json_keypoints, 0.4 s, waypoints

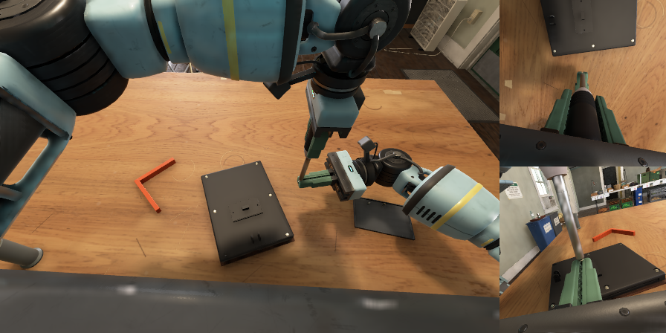R 454 -109 130, -18 98 -9, 98 18 -1, 2. L 452 -99 263, 0 0 -100, 100 1 0, 31. Base. Head 3 54. Camera 181 4 556, 59 3 -81, 5 -100 0
{"right": {"points": [475.5, -227.0, 140.3, 442.9, -111.5, 129.7, 464.6, -107.5, 129.6]}, "left": {"points": [452.0, -99.2, 383.1, 477.6, -99.1, 263.1, 426.9, -99.5, 263.0]}, "base": [0.0, 0.0, 0.000], "head": [0.051, 0.941]}

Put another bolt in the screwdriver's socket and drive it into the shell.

{"right": {"points": [475.6, -226.9, 141.5, 441.8, -111.5, 131.8, 465.8, -107.1, 131.7]}, "left": {"points": [452.5, -97.8, 376.6, 463.0, -97.9, 256.6, 442.3, -98.0, 256.6]}, "base": [0.1, -0.1, 0.000]}
